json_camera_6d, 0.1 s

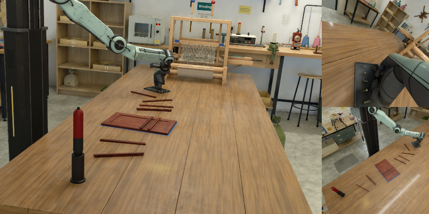R -21 -114 2435, -6 96 26, -25 -27 93, 4, tips 23 39 128, 24 73 130, 8 52 90, -13 48 80. Base. Camera 566, 7 -96 -28
{"arm": {"position": [-0.021, -0.114, 2.435], "rotation": [-0.967, 0.006, -0.253, -0.245, -0.267, 0.932], "gripper": 0.004, "thumb": [0.023, 0.039, 0.128], "index": [0.024, 0.073, 0.130], "middle": [0.008, 0.052, 0.090], "ring": [-0.013, 0.048, 0.080]}, "base": [0.000, 0.000, 0.000]}

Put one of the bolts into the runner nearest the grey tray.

{"arm": {"position": [-0.021, -0.112, 2.435], "rotation": [-0.968, 0.005, -0.252, -0.245, -0.265, 0.933], "gripper": 0.002, "thumb": [0.023, 0.042, 0.129], "index": [0.024, 0.071, 0.131], "middle": [0.008, 0.052, 0.090], "ring": [-0.013, 0.048, 0.080]}, "base": [0.000, 0.000, 0.000]}
